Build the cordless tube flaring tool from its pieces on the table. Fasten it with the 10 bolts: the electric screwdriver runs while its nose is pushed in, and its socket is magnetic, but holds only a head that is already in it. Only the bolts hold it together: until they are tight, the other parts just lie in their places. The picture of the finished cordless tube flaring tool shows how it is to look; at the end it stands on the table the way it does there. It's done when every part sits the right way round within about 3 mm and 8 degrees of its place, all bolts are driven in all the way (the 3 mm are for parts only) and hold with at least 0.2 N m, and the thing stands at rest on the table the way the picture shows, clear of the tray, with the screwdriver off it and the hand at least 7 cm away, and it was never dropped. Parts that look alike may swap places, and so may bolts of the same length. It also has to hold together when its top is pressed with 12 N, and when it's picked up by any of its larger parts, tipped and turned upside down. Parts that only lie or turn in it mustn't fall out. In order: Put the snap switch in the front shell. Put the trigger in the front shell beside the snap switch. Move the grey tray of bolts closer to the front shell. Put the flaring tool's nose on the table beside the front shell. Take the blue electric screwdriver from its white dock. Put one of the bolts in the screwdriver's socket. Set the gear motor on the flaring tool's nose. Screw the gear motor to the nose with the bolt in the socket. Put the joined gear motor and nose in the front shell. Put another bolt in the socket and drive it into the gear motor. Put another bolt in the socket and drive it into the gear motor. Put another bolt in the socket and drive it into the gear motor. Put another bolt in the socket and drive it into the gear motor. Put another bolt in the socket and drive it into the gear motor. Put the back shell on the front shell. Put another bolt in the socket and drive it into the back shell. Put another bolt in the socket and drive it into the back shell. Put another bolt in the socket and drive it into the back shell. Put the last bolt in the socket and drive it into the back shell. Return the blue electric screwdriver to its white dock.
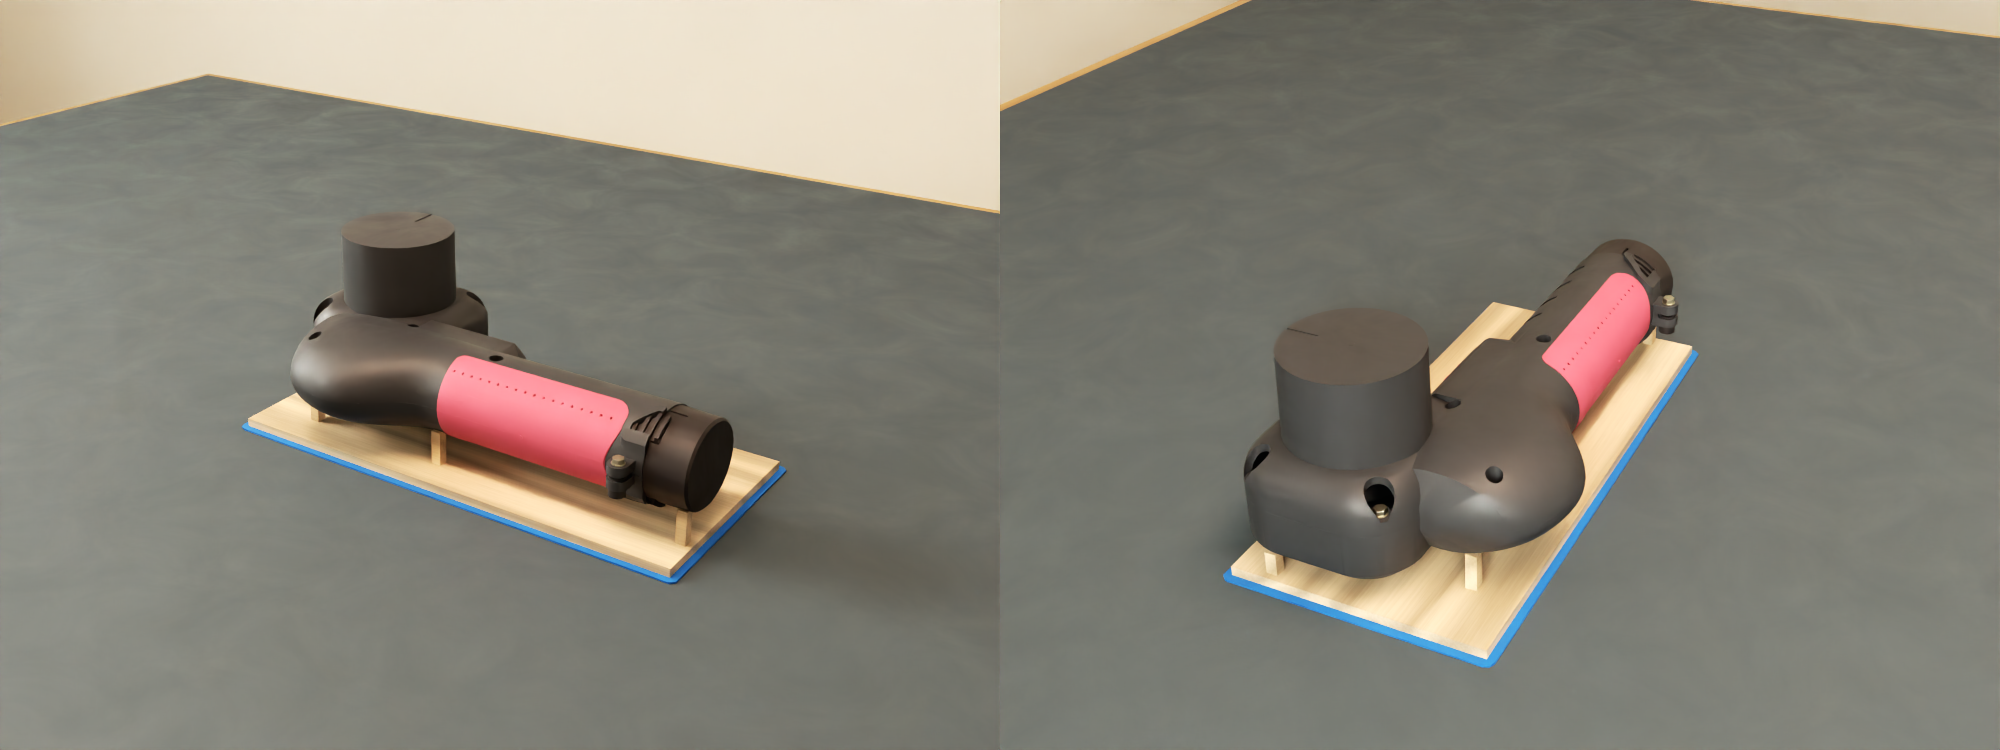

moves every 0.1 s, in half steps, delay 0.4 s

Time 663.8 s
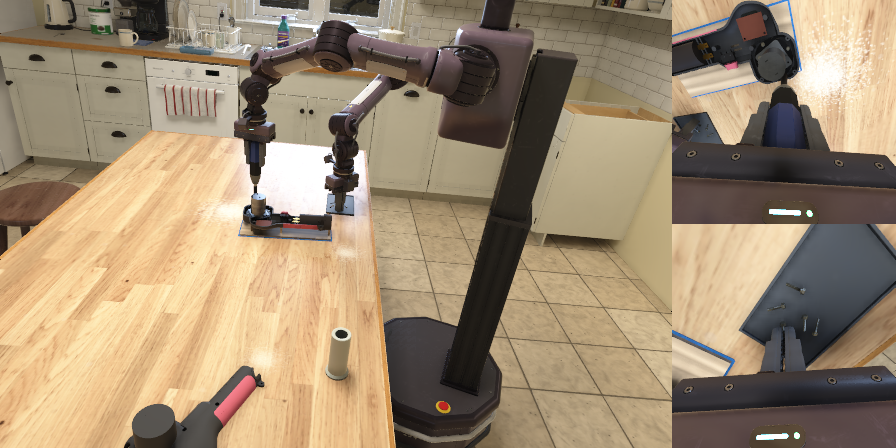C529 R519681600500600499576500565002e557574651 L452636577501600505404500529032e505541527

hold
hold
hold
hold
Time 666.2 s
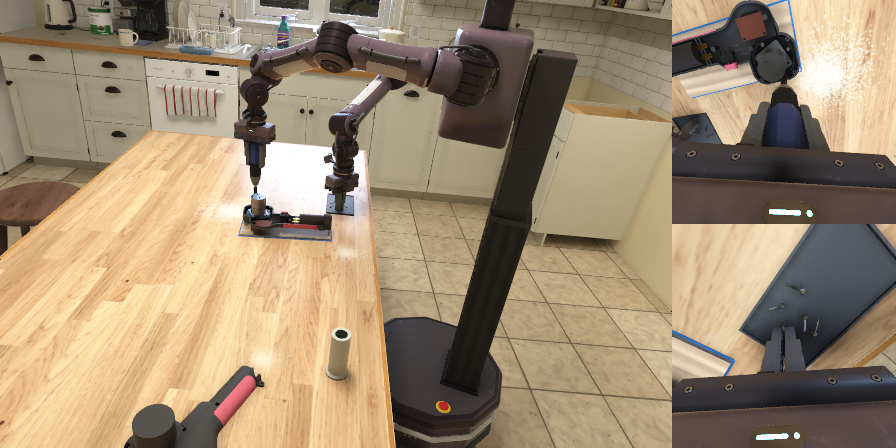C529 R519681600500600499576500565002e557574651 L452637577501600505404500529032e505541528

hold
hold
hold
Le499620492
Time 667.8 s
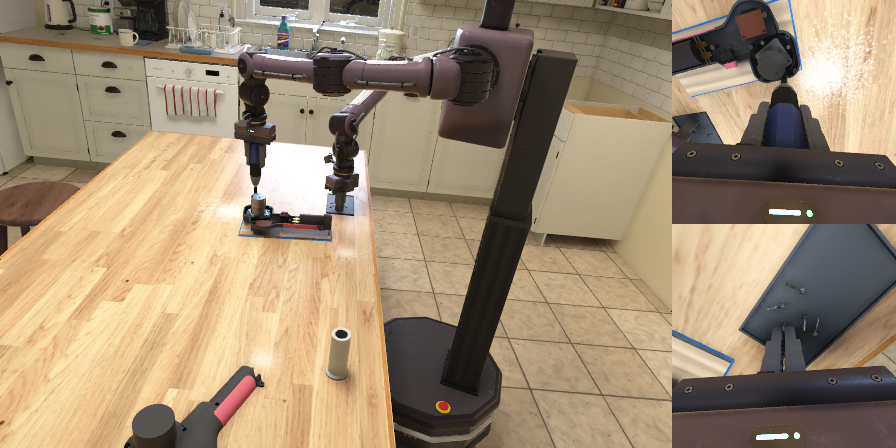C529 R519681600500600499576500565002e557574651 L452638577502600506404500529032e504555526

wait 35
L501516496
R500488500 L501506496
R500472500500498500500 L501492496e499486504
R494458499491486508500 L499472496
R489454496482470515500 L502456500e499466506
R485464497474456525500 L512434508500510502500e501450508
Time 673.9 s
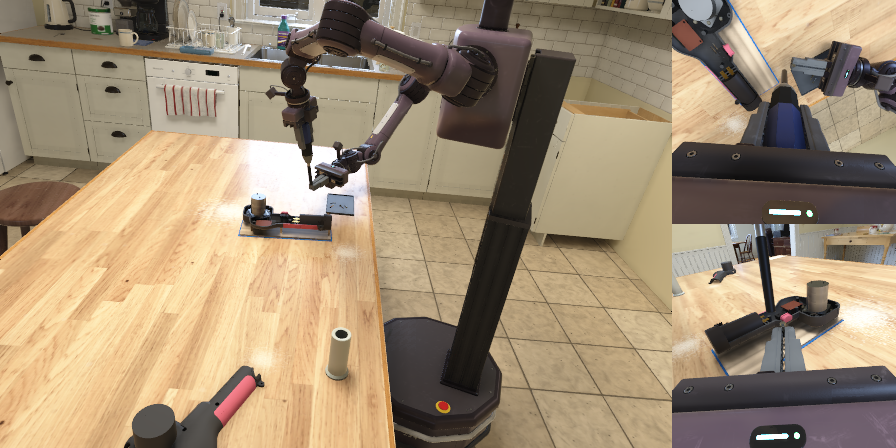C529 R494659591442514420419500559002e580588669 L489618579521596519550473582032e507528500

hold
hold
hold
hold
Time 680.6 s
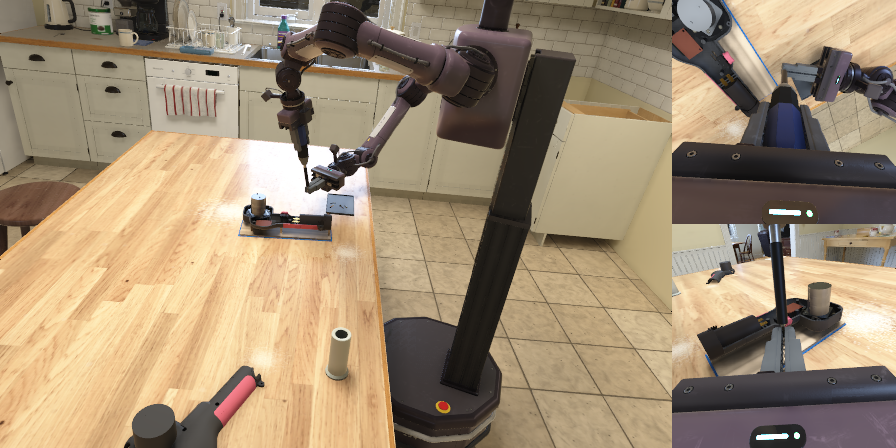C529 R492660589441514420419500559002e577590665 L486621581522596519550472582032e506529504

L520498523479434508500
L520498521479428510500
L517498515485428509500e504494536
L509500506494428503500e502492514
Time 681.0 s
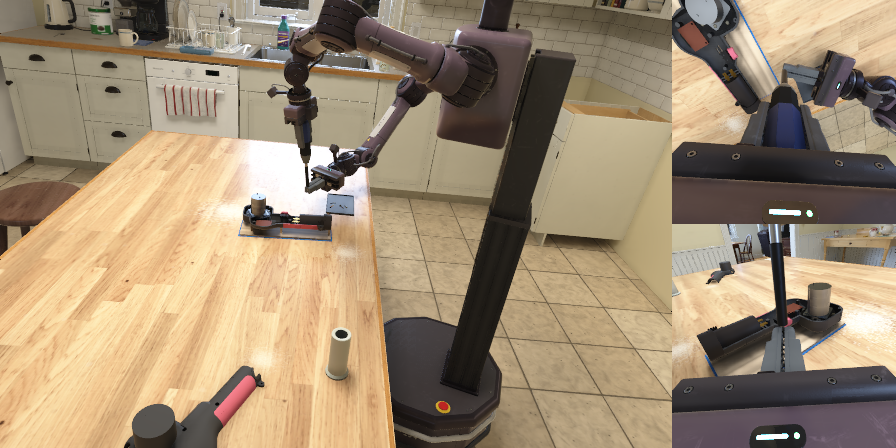C529 R492660588441514420419500559001e577590665 L488620584515598509542485590032e506527511

L502498502500428500500
L500500498502428500500
L500500498502428500500e496516491
L500500498500430502500e501500494
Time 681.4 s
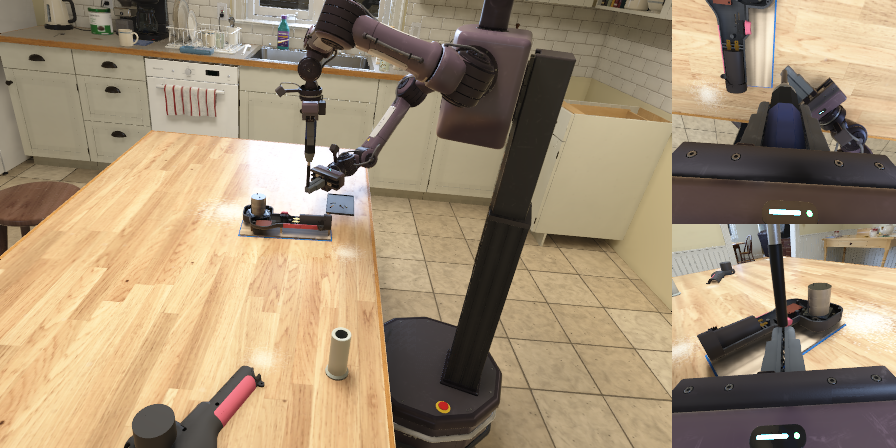C529 R492660588441514420419500559001e577590665 L492620589507600501489500599032e507527519

L502498500500430502500
L504498499500428502500e497510492
L504500499500428502500
L502500500500430500500e500502498
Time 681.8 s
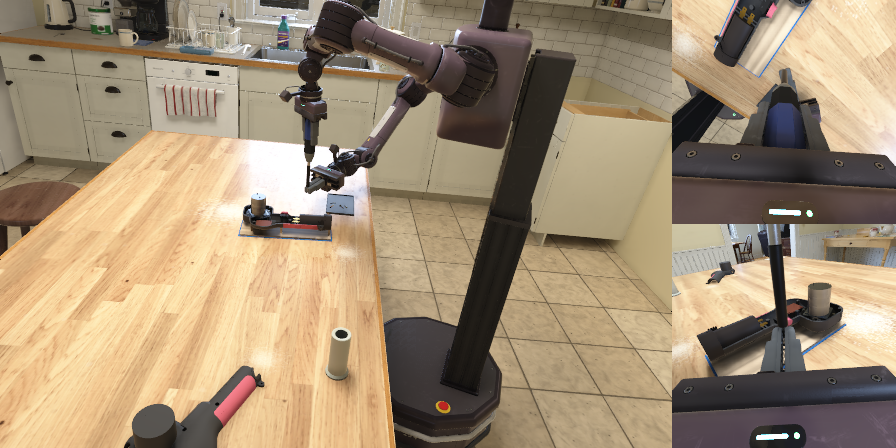C529 R491660588441514420419500559002e577590665 L492620589506600505439500579032e506529517

L500500498502454500500e503490504
L500500500502494502500
L502498500500512502500
hold
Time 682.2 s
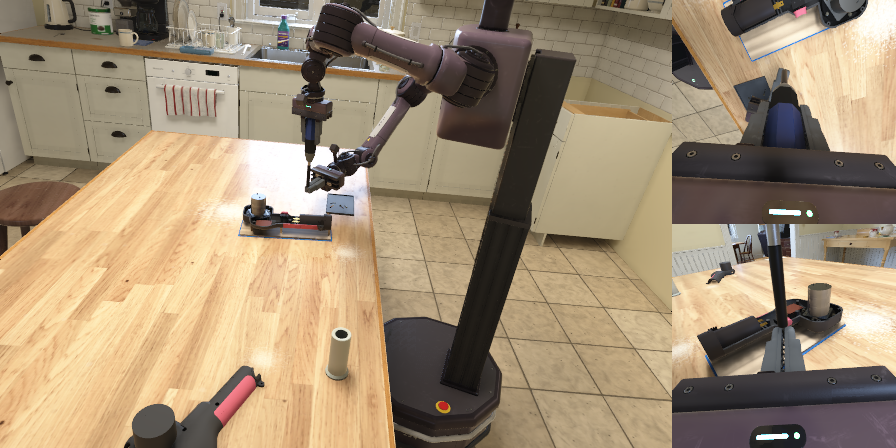C529 R492660588441514420419500559001e577590665 L492620589502600506406499535032e505530515

hold
hold
hold
hold
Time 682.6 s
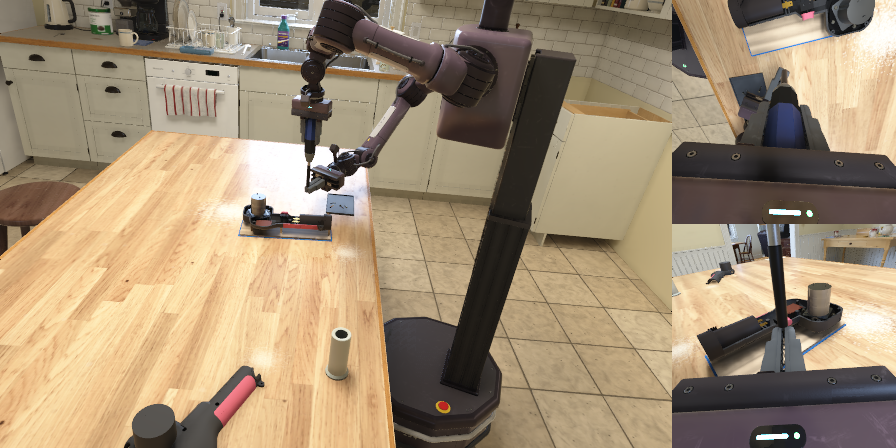C529 R492660588441514420420500559002e577590665 L492620589502600507404500528032e506529515

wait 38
R502498498500500500514
R502498498500500500508
hold
R504496499
hold
L504488497
L502476500
L502470500
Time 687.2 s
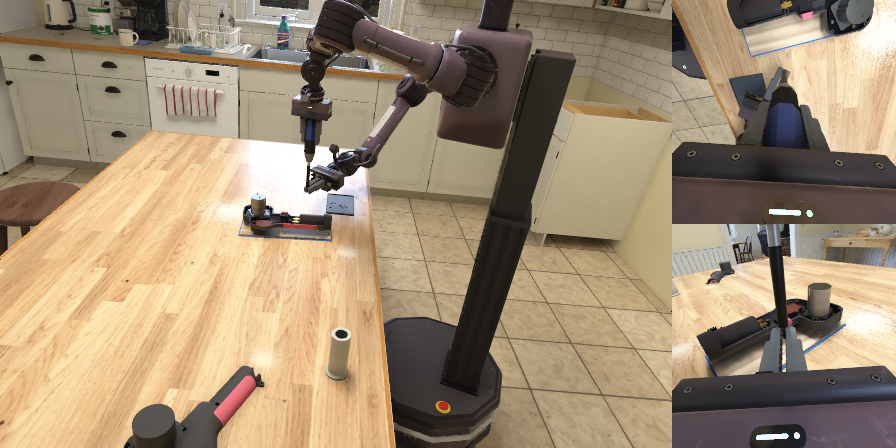C529 R491660588441514420420500559011e577590665 L492620589501600507404499528032e506529515

L502470498
L502478498
hold
hold
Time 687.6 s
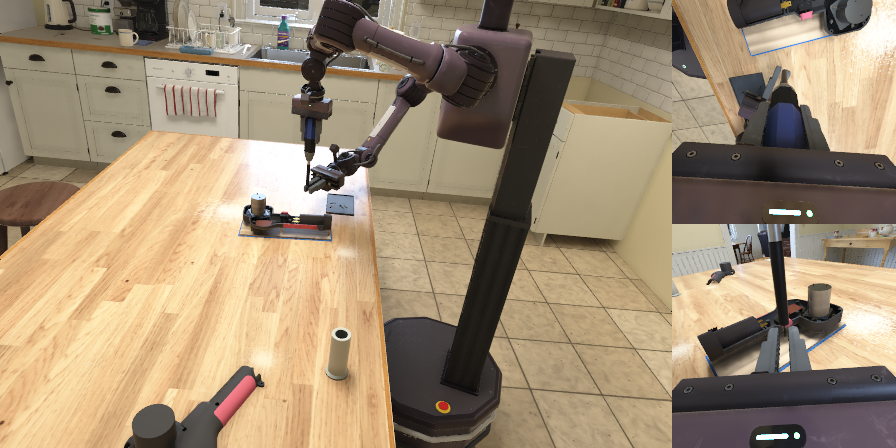C529 R492660588441514420419500559010e577590665 L492618589501600507404499528032e506528514

hold
hold
hold
hold
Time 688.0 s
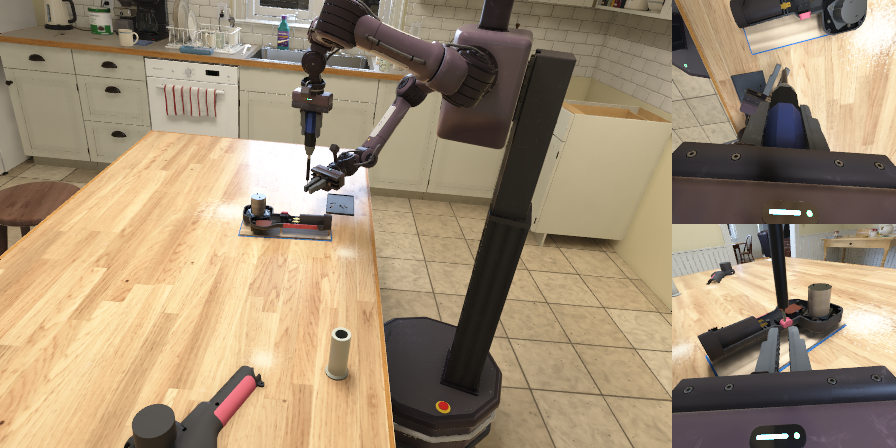C529 R492660588441514420419500559010e577590665 L492614589501600507404499528032e507526514

hold
hold
hold
hold
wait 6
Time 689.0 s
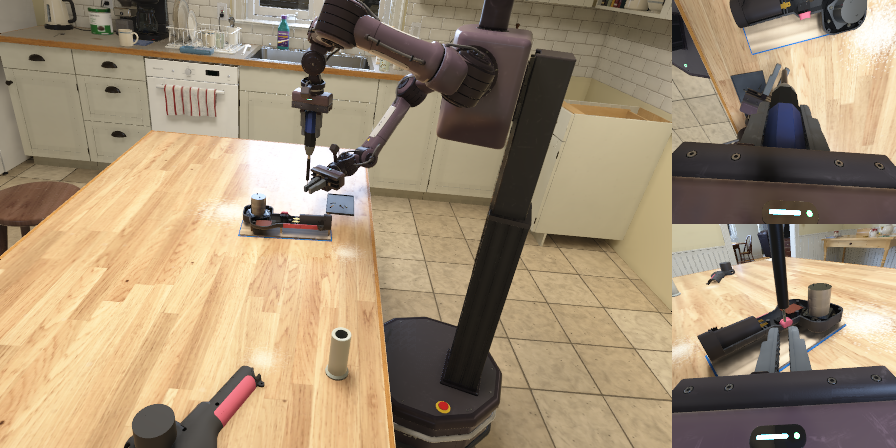C529 R492660588441514420419500559010e577590665 L492614589501600507404499528032e507526514

hold
hold
hold
hold
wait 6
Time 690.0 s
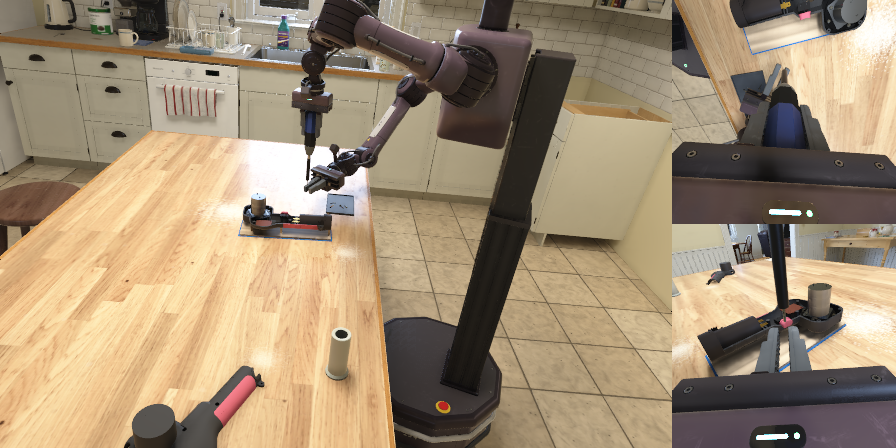C529 R492660588441514420420500559010e577590665 L492614589501600507404499528032e507526514

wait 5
R504498501 L497496496
R510496508 L482496493
R513494516 L463496486
R515494518 L437496477500500498500
R513496514 L417498470
R507498507 L407498468500500498500e500502524
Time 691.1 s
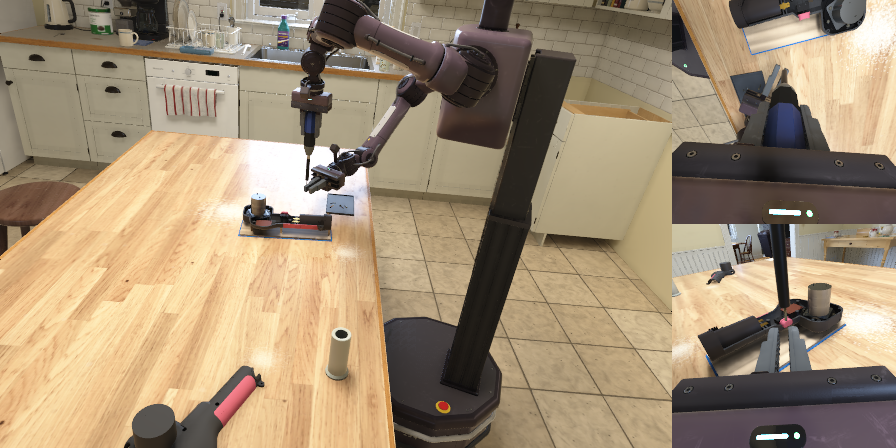C529 R492660589441514420420500559010e577590665 L491614589501600507404499528032e507526514

L403500467
L403500469498500500500
L409504469
L415508470500500500500
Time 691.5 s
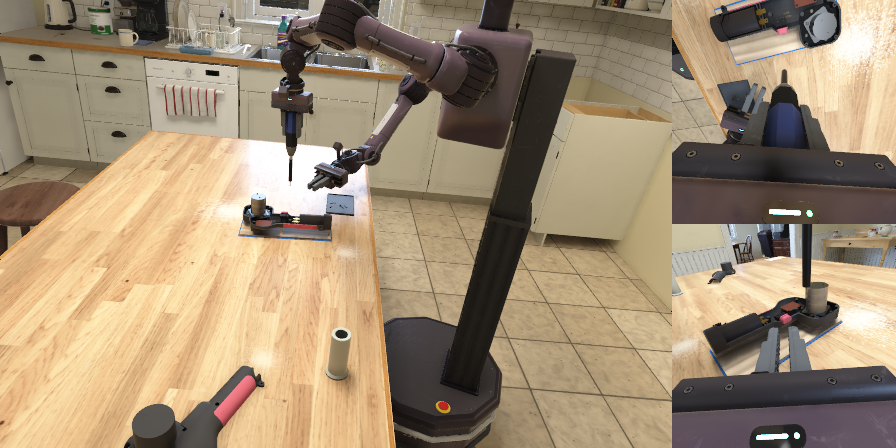C529 R494659592441514420420500559010e579589668 L475615583503600507404501528032e506527514

L430518474
L462536482
L492548489498500502500
L507544493
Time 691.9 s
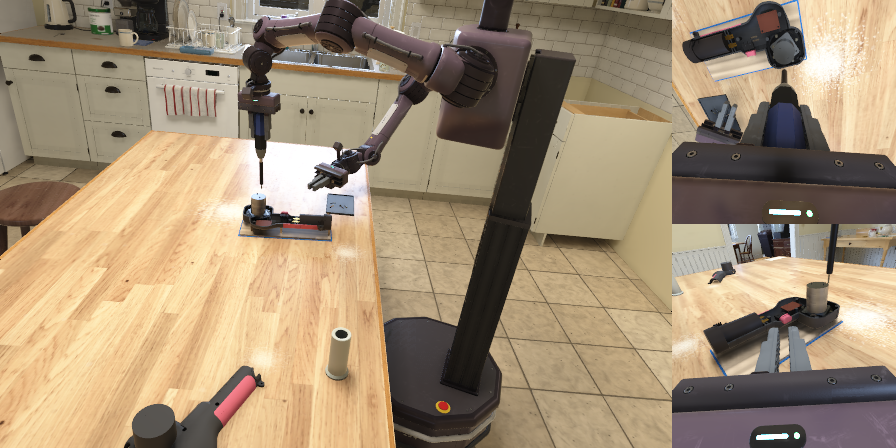C529 R495659592441514420420500559010e580589668 L453616577505600506404503529032e506529523

L509530494
L509514496
hold
hold
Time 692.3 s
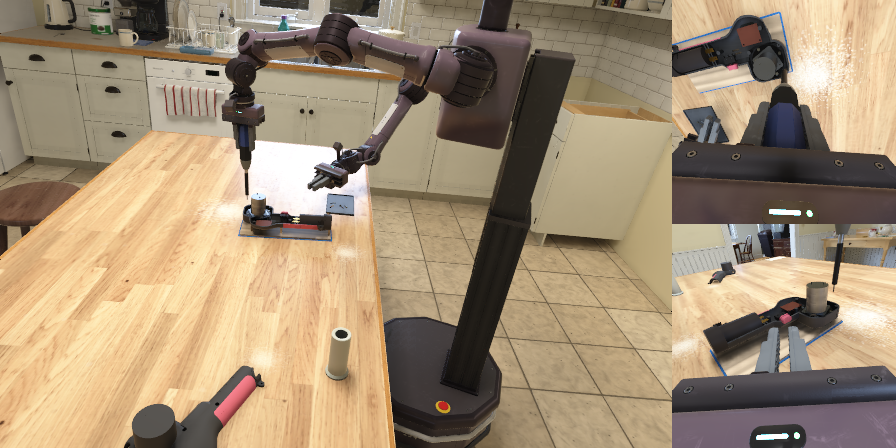C529 R495659592441514420419500559010e580589668 L445625573505600505404503529032e506537530

L506496497
hold
hold
hold
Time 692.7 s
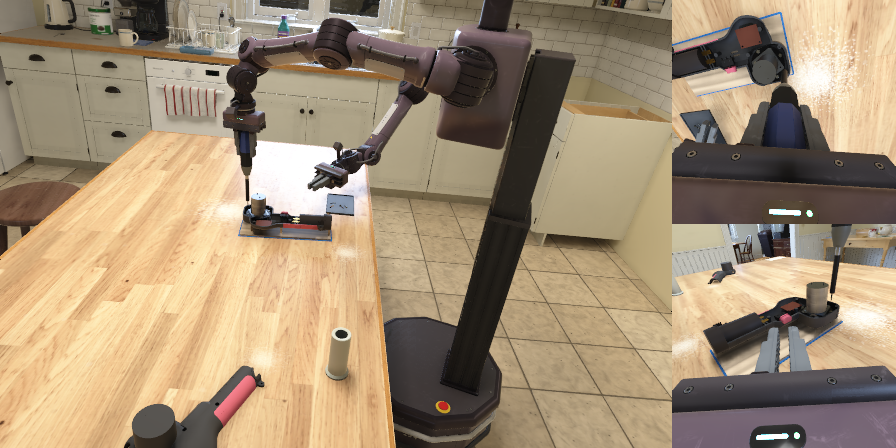C529 R495659592441514420420500559010e580589668 L446628573504600505404503529032e505539529

hold
hold
hold
hold
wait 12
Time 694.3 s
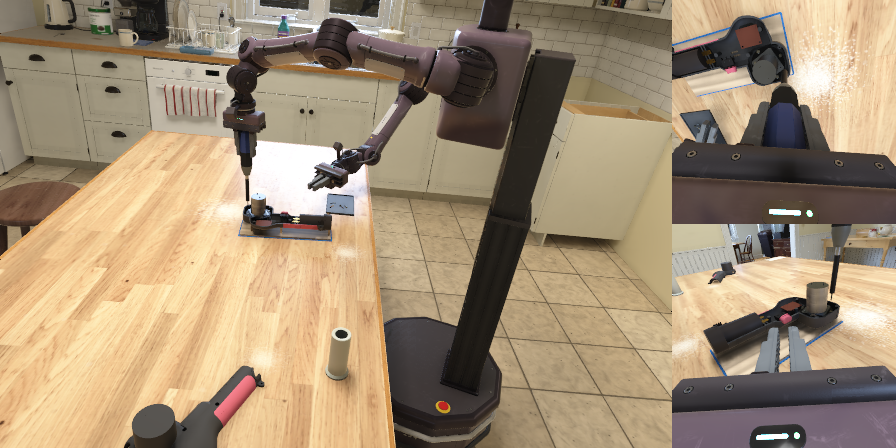C529 R495659592441514420419500559010e580589668 L446628573504600505404503529032e505539529

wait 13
L506498497
L511504496
L515512493
L513512494
L509508496500500498500
L506502497
L504500497
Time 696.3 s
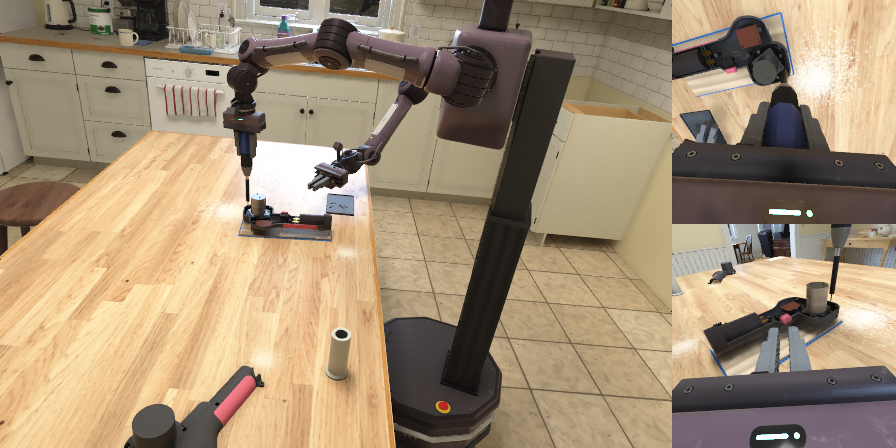C529 R495659592441514420420500559010e580589668 L446629573504600505404503529032e505539529

hold
L505496495
L508496497
L508496499
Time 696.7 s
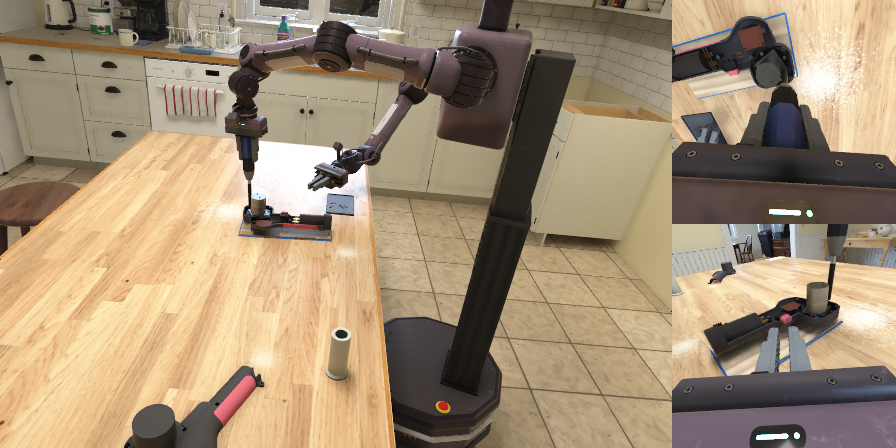C529 R495659592441514420420500559010e580589668 L448632572505600505404504529032e505541528

L508496501
L506496501
L502498502
L500498498
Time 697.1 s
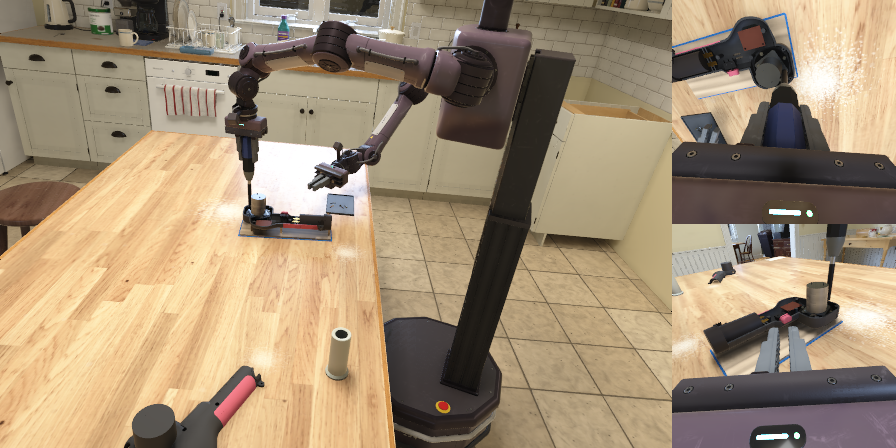C529 R495659592441514420420500559010e580589668 L448632572505600505404503529032e505541527

L501496496
L503496493
L507496493
L509496494
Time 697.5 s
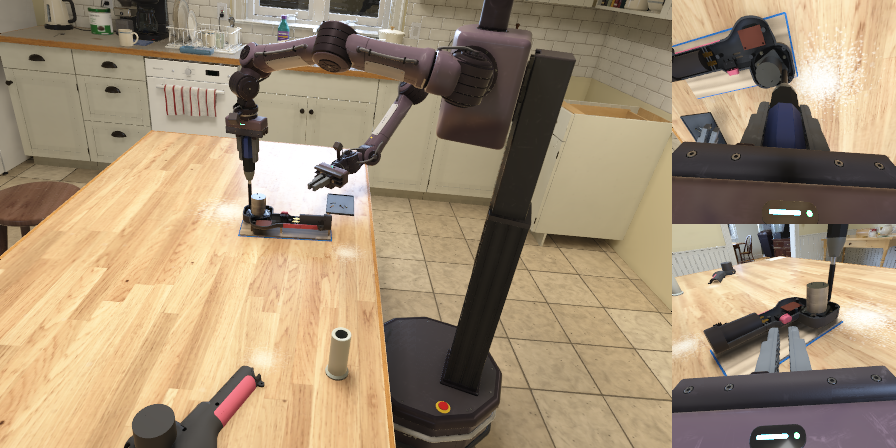C529 R495659592441514420419500559010e580589668 L448632573505600505404504529032e505541528

L510496498
L509496503
L505496503
L502496502
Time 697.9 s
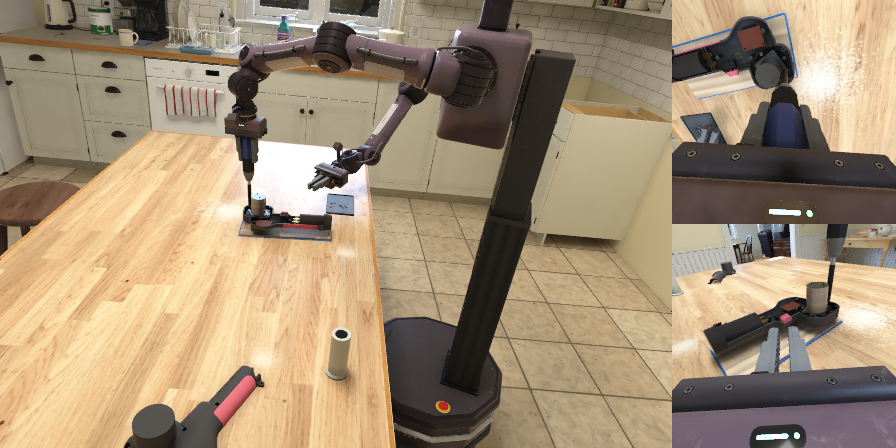C529 R495659592441514420420500559010e580589668 L448632572505600505404504529032e505541528

L502496498
L501498494
L505498493
hold
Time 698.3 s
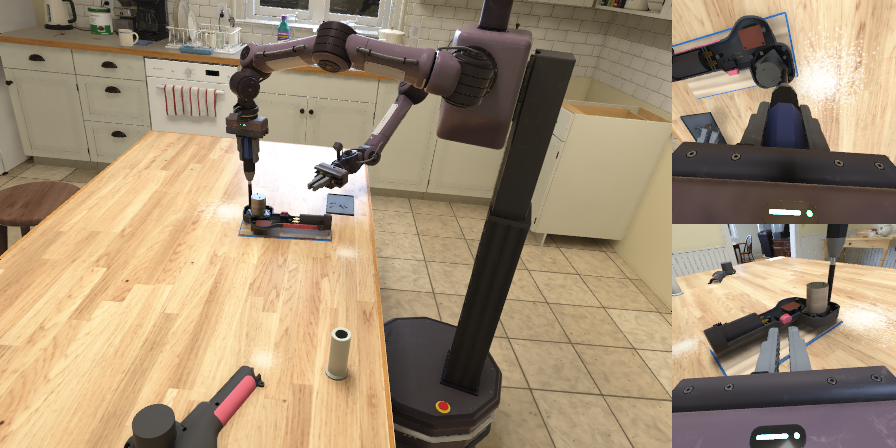C529 R495659592441514420420500559010e580589668 L448632573505600505404503529032e505541528

L506496497
L506498499
hold
hold
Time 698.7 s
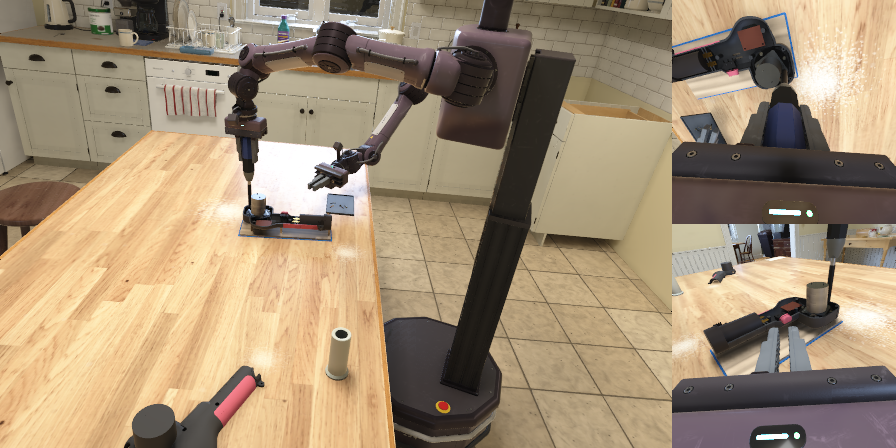C529 R495659592441514420420500559010e580589668 L448632572505600505404504529032e505541528

hold
hold
hold
hold
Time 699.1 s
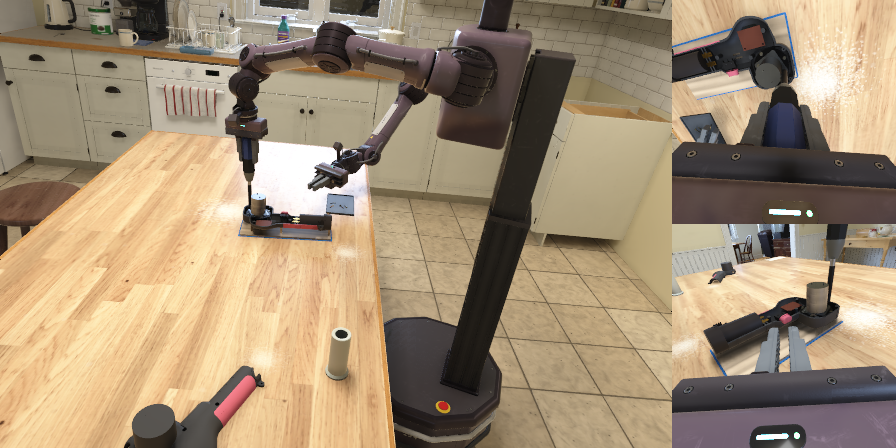C529 R495659592441514420420500559010e580589668 L448633572505600505404503529032e505541528

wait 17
L504498497
L504504497
L506508497
L506510499
L506510497
L506514497
L504514497
L504514497
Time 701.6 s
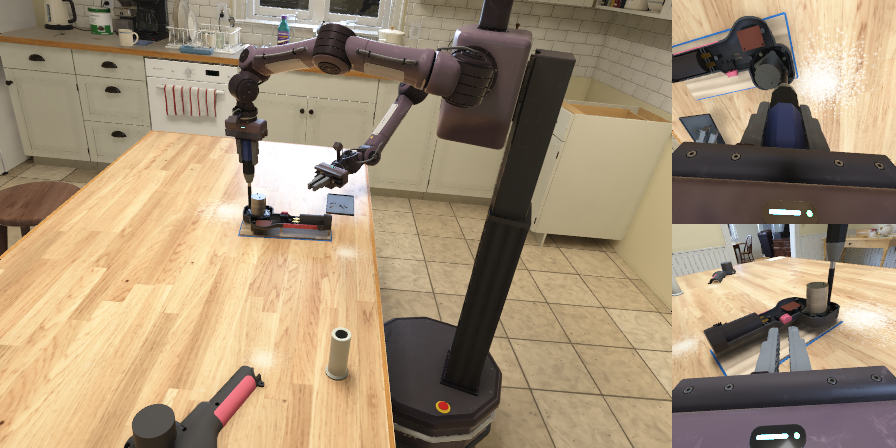C529 R495659592441514420420500559010e580589668 L448634572505600505404504529032e505542528

L504516497
L506518497
hold
L504520497
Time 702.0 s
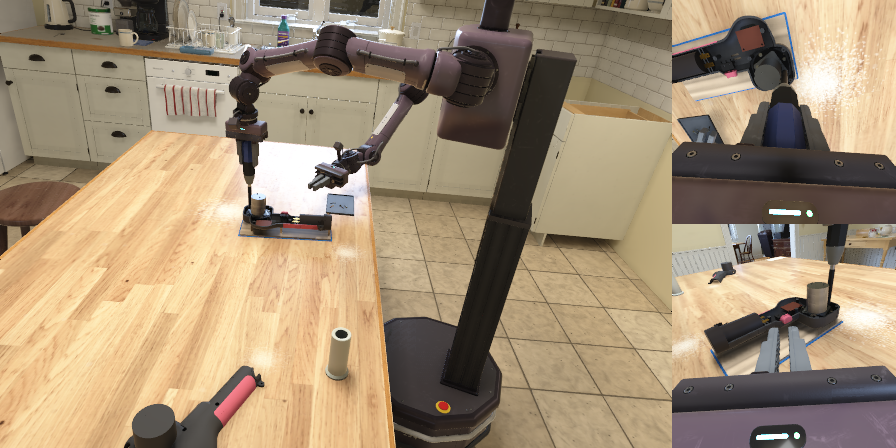C529 R495659592441514420420500559010e580589668 L448635572505600505404504529032e505543529

hold
hold
hold
hold
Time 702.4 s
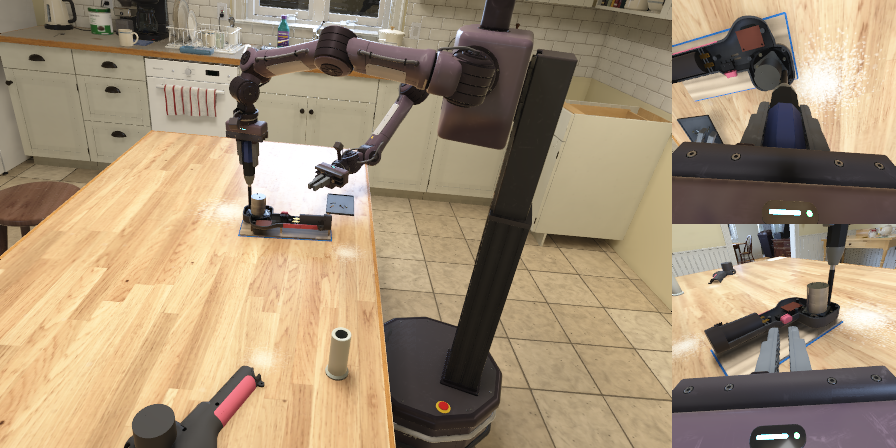C529 R495659592441514420420500559010e580589668 L448635572505600505404503528032e505544529

hold
hold
hold
hold
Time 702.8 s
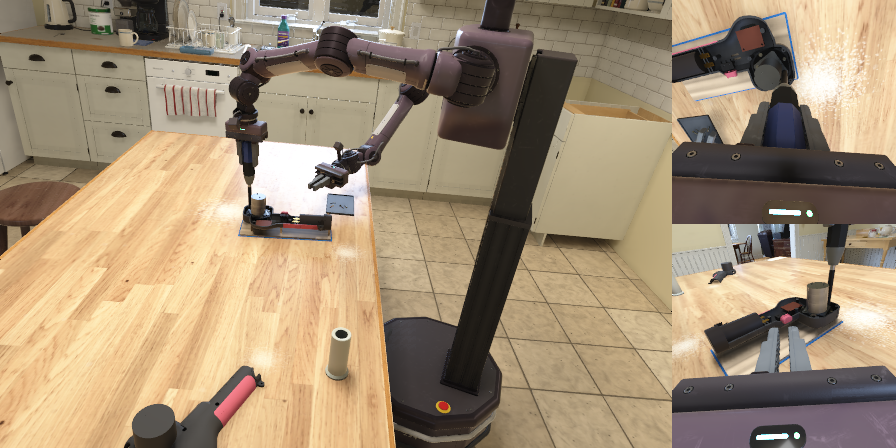C529 R495659592441514420420500559010e580589668 L448635572505600505404504528032e505544530

L504520497
hold
hold
R500500498
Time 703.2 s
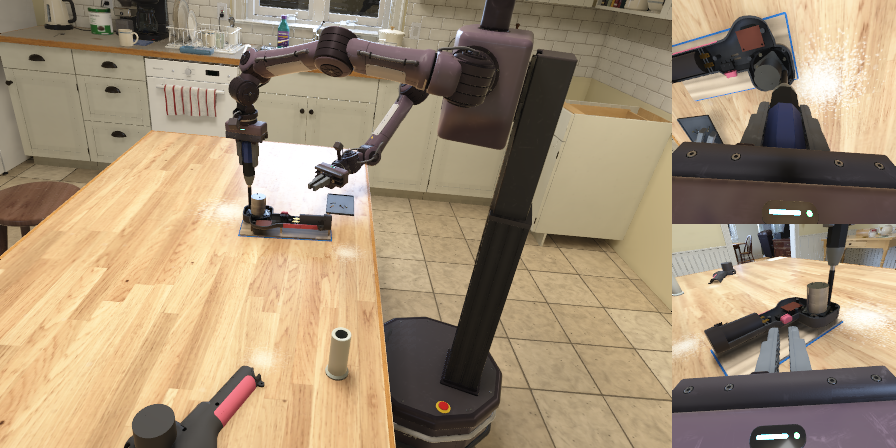C529 R495659592441514420419500559010e580589668 L448635572505600505404504528032e505544530

hold
hold
hold
hold
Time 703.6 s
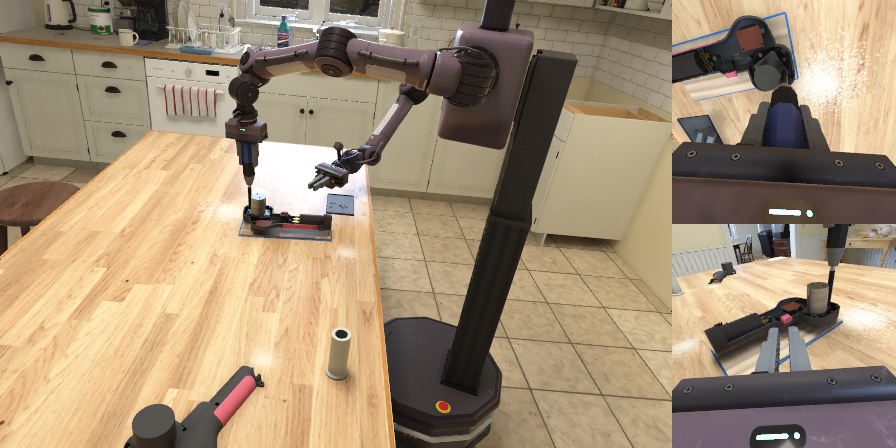C529 R495659592441514420420500559010e580589668 L448636572505600505404504528032e505544530

L506520497
hold
hold
L504518497
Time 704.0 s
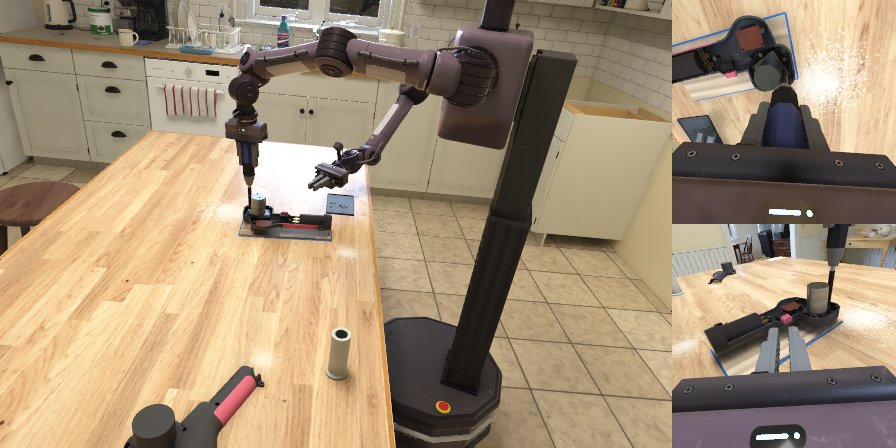C529 R495659592441514420420500559010e579589668 L448636572505600505404504528032e505544530

hold
L504518497
L504520497
hold
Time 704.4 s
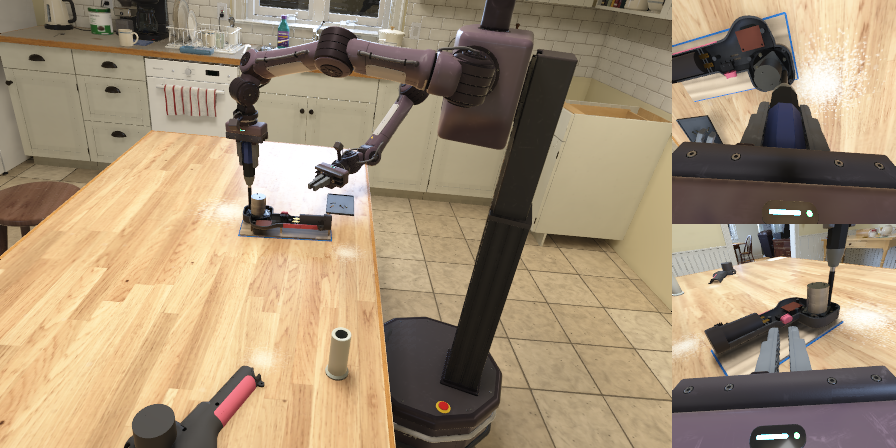C529 R495659592441514420419500559010e579589668 L448636572505600505404504528032e505544530

hold
hold
hold
L506520497
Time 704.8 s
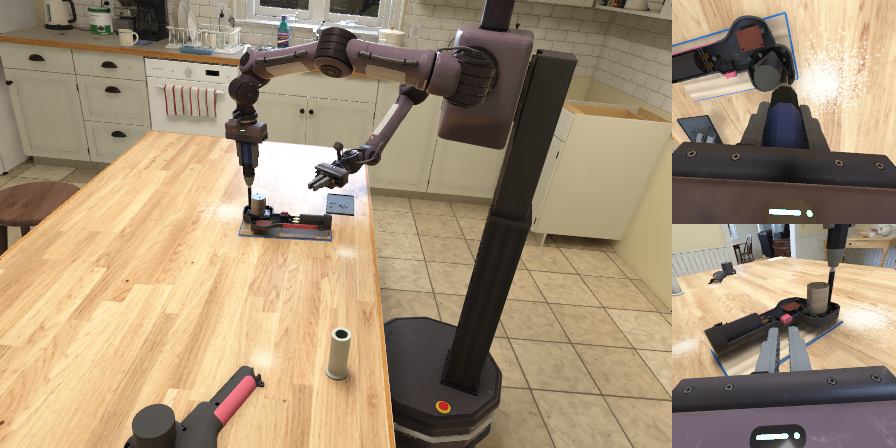C529 R495659592441514420419500559010e579589668 L448636572505600505404504528032e505544530

hold
hold
hold
hold
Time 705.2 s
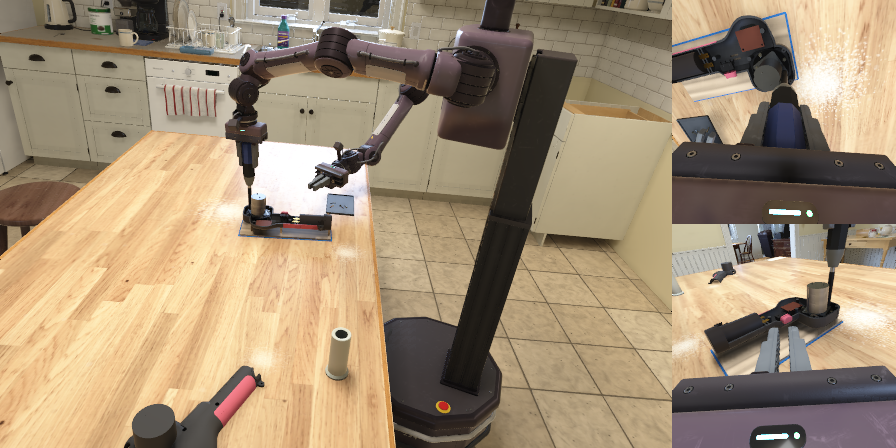C529 R495659592441514420420500559010e579589668 L448636572505600505404504528032e505545530

L504520497
hold
hold
hold
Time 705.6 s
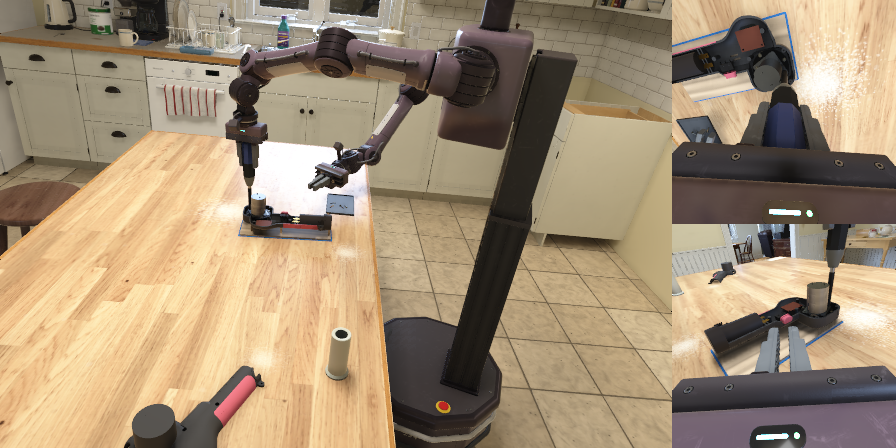C529 R495659592441514420420500559010e579589668 L448636572505600505404504528032e505544530

hold
hold
L504520497
hold
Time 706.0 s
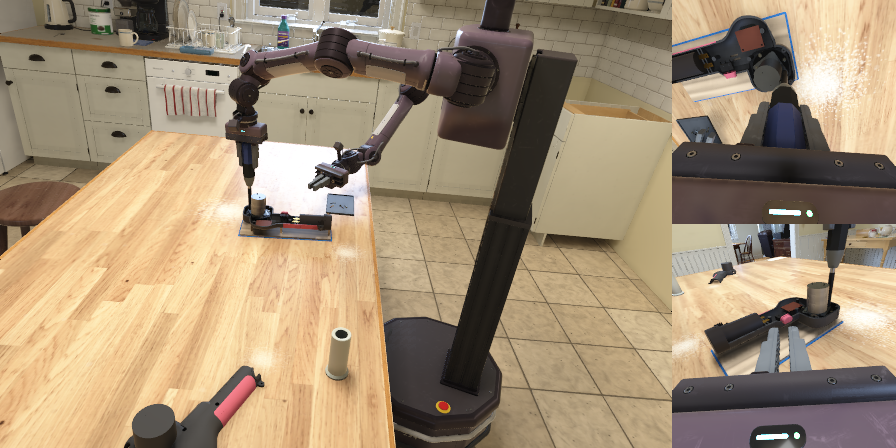C529 R495659592441514420419500559010e579589668 L448637572505600505404504528032e505545530

hold
hold
hold
hold
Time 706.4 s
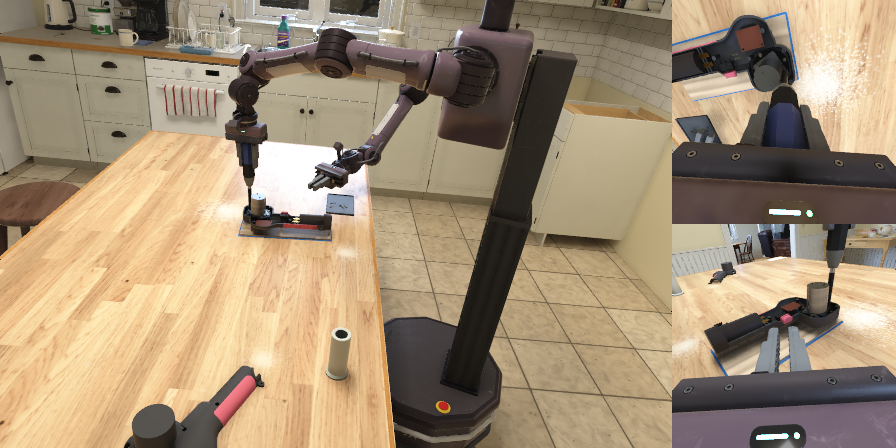C529 R495659592441514420419500559010e579589668 L448637572506600505404504528032e505545530

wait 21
Le508596521
Re497502496 Le508596521
L508520486
L505518485
L502518489502500502500
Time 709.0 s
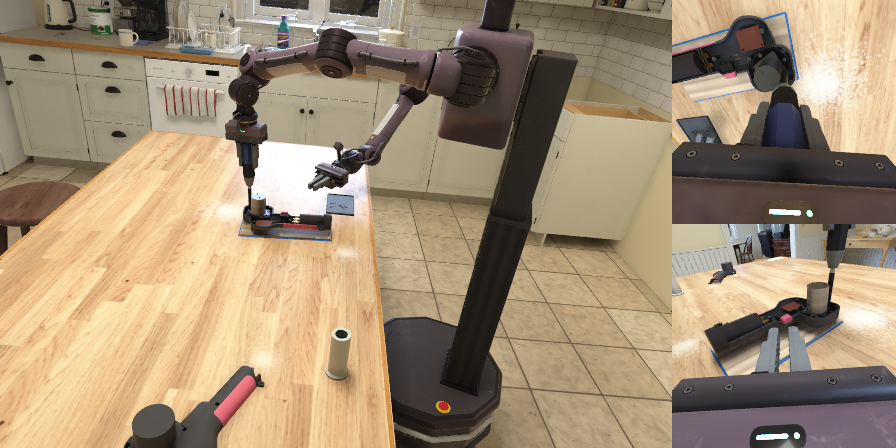C529 R495659592441514420420500559010e579589668 L448637572506600505404504528032e505545531

hold
hold
hold
hold
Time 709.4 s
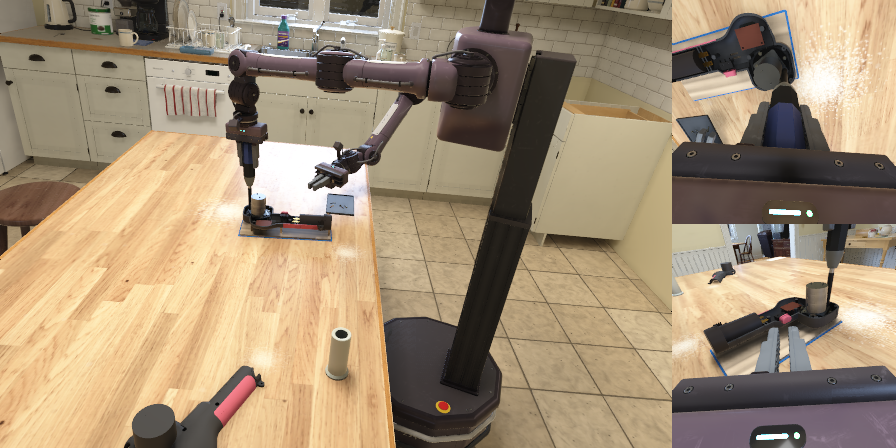C529 R495659593441514420420500559010e579589669 L448637573506600505404504529032e506555533

hold
hold
hold
hold
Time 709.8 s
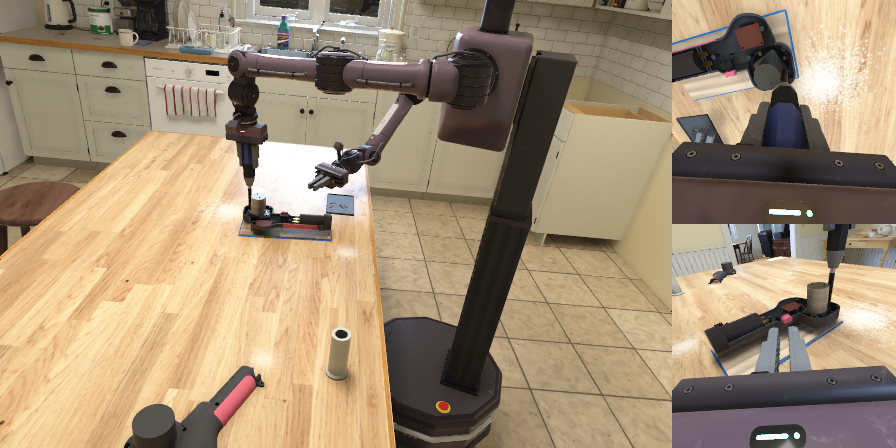C529 R495659592441514420420500559010e579589669 L448637573506600506404504528032e505556532

hold
hold
hold
hold
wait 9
